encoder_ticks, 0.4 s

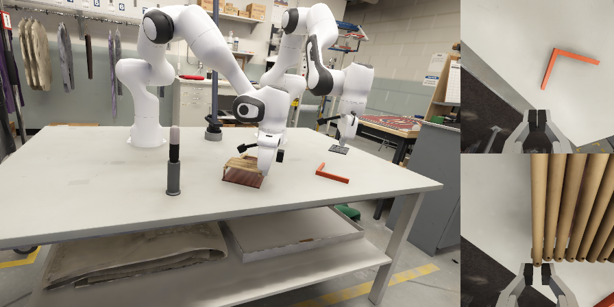R joints 9 42 27 103 -27 40 -3, 599 4 70, 1 1 -100, -80 60 0, 10. L joints 21 13 -17 129 6 39 52, 598 321 170, 0 0 -100, -80 61 0, 1. Camera 1292 -425 406, -87 36 -33, 35 93 10
2152,2531,2352,3219,1736,2507,2015,10,2290,2193,1853,3516,2120,2490,2644,1

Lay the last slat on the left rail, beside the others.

2153,2535,2350,3216,1736,2507,2014,8,2291,2193,1853,3517,2118,2490,2646,6
